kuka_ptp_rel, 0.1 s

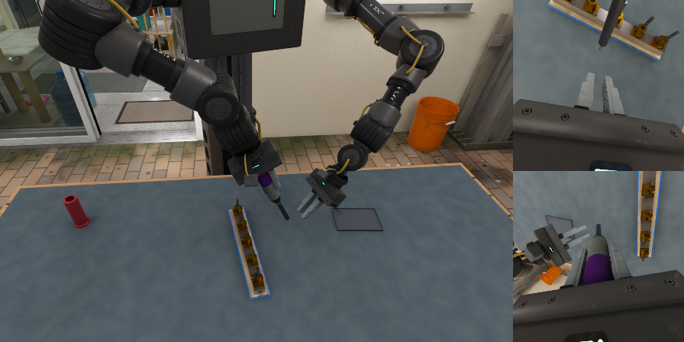R joints 93 23 -123 104 -35 0 -7, 488 -80 253, 0 41 -91, -10 -91 -40, 31. L joints 69 21 -122 83 -16 5 -116, 479 40 108, -1 -61 -79, -100 -6 6, 15. Torso joints 911. Camera 1005 -327 777, -71 29 -64, 37 93 1

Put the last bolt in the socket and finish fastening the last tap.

R: PTP_REL {A1 -0.44, A2 -0.77, A3 0.71, A4 -2.02, A5 -2.50, A6 0.67, A7 6.60}
R: GRIP(0.4)
L: PTP_REL {A1 -0.35, A2 0.03, A3 0.74, A4 -0.86, A5 -2.96, A6 0.29, A7 5.69}
SET_torso({t1 4.0})
